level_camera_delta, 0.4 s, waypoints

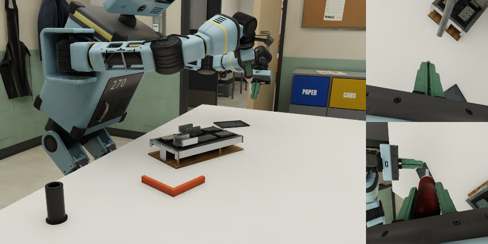R 255 127 1318, 24 78 58, 2 59 -81, 33. L 313 256 1444, -23 80 -55, -93 -1 37, 2. Base. Camera 422, 0 25 97, 100 -2 0

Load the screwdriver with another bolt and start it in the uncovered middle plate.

R511508512506500497467 L497488489496503500498 B500500500
